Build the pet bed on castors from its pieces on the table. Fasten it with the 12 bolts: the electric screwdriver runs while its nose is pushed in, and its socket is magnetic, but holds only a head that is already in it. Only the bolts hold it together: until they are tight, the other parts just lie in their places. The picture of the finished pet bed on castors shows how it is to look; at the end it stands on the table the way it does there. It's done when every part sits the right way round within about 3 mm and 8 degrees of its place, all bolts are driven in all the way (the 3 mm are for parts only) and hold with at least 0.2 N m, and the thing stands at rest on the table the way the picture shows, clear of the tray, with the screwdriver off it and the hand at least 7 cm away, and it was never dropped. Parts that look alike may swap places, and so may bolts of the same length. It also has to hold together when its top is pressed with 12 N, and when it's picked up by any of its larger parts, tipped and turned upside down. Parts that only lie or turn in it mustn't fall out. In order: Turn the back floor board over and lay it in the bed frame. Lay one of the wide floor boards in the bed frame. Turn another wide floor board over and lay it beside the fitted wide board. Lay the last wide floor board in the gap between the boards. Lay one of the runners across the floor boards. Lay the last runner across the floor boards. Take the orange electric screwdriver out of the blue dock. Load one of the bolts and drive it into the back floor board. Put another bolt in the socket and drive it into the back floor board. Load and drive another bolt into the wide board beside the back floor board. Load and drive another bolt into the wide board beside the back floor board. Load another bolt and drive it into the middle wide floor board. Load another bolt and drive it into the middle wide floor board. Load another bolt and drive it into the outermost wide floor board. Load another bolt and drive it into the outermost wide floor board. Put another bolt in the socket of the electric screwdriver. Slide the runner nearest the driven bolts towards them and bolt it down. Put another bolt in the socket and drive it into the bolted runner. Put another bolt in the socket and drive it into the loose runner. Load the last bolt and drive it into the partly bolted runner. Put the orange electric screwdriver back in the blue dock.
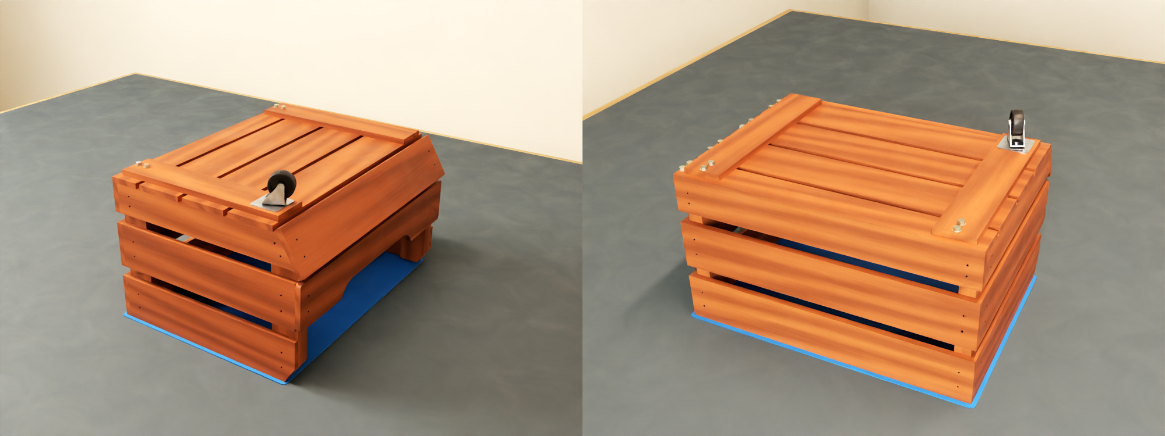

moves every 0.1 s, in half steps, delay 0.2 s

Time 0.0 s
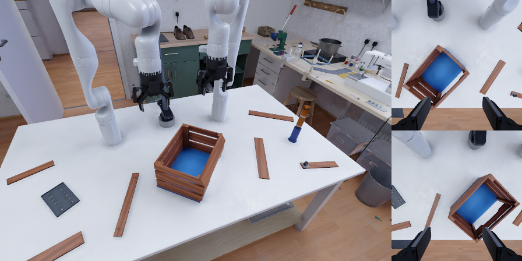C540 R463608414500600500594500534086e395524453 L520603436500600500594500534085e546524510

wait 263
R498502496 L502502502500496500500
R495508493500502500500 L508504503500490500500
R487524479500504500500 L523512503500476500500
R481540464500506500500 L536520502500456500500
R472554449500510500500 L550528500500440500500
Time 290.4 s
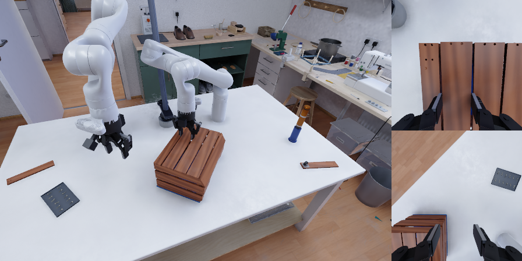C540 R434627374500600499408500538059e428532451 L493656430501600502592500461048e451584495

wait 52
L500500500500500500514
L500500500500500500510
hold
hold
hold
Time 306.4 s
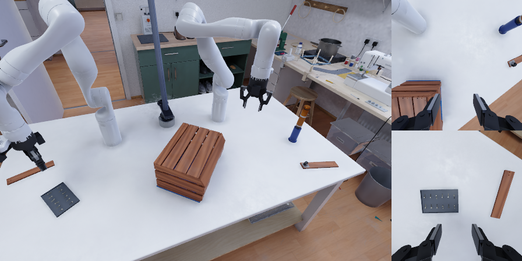C540 R345660390500600500424500565054e401533422 L568627446500600500592500460058e495545478

R421528558498510500500 L500500500
R423528562500510500500
R427530563500510500500e434516474
R433530559500510500500
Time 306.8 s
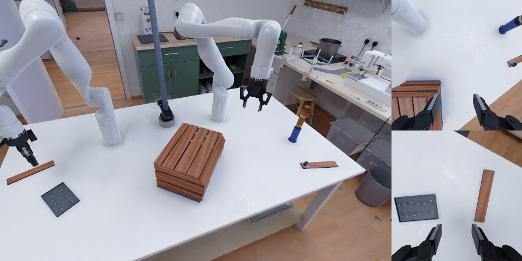C540 R329666401500600500429500571054e390535416 L567627446500600500592500460058e495546477

R439528548500510500500
R452524532500506502500
R468518518500504502500
R481510506
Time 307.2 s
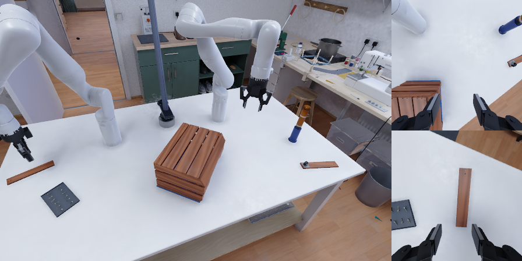C540 R314673414500600501435500576054e372540410 L567627446500600500592500460058e495546477

hold
hold
hold
hold
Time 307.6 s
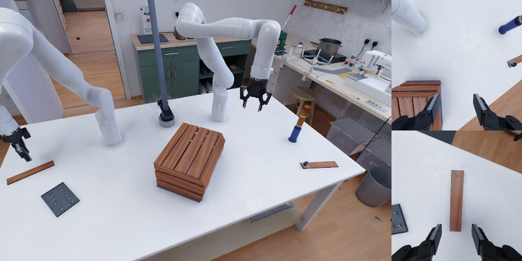C540 R312675414500600501435499576054e370541409 L567627446500600500592500460058e495546477

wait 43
R498502500
R498508498
R493526495500502500500
R488548487500504500500
R484564484500504500500
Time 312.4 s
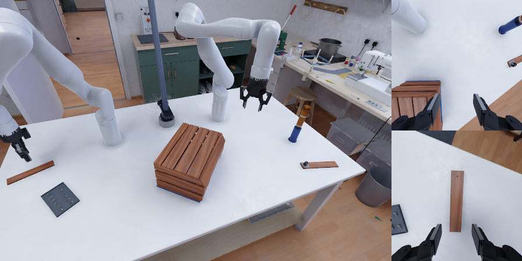C540 R311676414500600500435500576054e368543408 L567627446500600500592500460058e495546477

R484568484500504500500
R484560488e462540466
R489548491498502502500
R494534497
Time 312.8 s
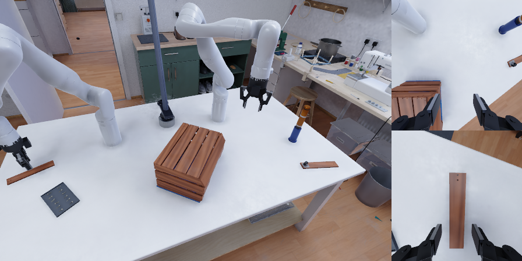C540 R308689411500600501438499578054e359552399 L567627446500600500592500460058e495546477

R500522500
R500512502
R500506500
hold
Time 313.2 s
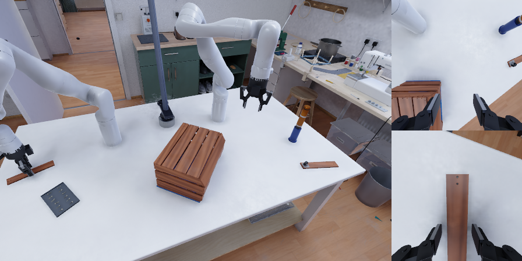C540 R307696410500600501438499579054e356555398 L567627446500600500592500460058e495546477

hold
R500500500
hold
hold
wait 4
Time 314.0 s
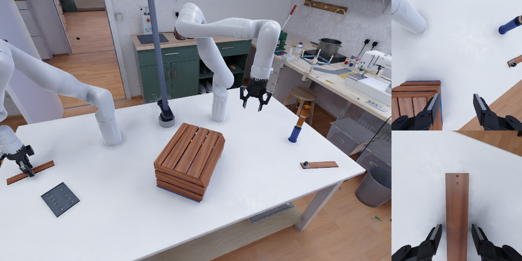C540 R307697410499600500438499579054e355555398 L567627446500600500592500460058e495546477

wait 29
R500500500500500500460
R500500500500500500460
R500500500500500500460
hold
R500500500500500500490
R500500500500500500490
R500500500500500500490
